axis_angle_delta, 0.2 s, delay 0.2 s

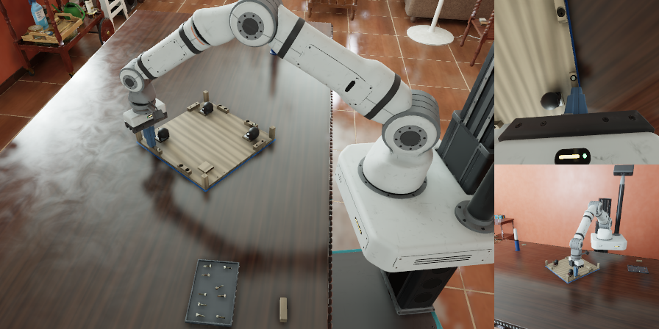R 679 -266 38, 1 0 -100, 79 62 1, 0. Base. Camera 486 645 776, -7 -73 -68, -99 10 0

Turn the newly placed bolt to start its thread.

position: -0.2 -0.1 -0.2; rotation: 0.00 0.03 1.00 14.5; gripper: 0.1
base: 0.0 0.0 0.0
